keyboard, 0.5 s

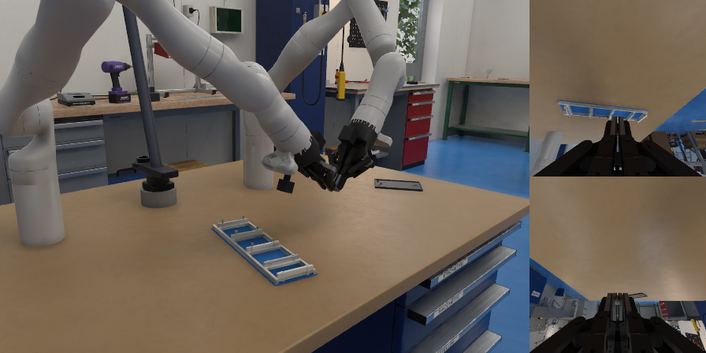R 139 273 966, 52 71 47, -67 0 74, 14. L 177 280 999, -45 79 -41, 67 0 -74, 2. Camera 408, 0 26 96, 100 -1 0

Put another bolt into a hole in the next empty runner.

R> d3 f2 w2 x14 L> x2
